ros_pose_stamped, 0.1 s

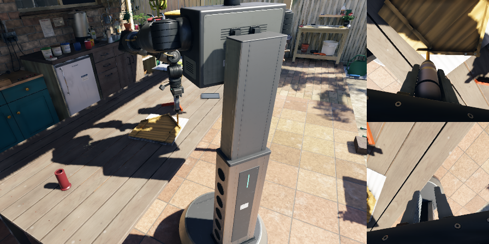R 451 -171 237, 0 0 -100, 0 -100 0, 25. L 383 124 167, 0 -1 -100, 99 -14 0, 32. Base. Camera -753 518 767, 80 -30 -51, -38 -93 -4
right_pose: {position: {x: 0.4506, y: -0.1713, z: 0.2367}, orientation: {x: 1.000, y: 0.000, z: 0.000, w: 0.001}}
right_gripper: {position: 0.0255}
left_pose: {position: {x: 0.3834, y: 0.1244, z: 0.1672}, orientation: {x: 0.753, y: 0.658, z: -0.003, w: 0.002}}
left_gripper: {position: 0.0322}
base: {forward: 0.0000, left: 0.0000, turn_left: 0.000}

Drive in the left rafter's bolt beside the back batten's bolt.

right_pose: {position: {x: 0.4509, y: -0.1713, z: 0.2367}, orientation: {x: 1.000, y: 0.000, z: 0.000, w: 0.001}}
left_pose: {position: {x: 0.3833, y: 0.1240, z: 0.1701}, orientation: {x: 0.753, y: 0.658, z: -0.001, w: 0.003}}
left_gripper: {position: 0.0002}
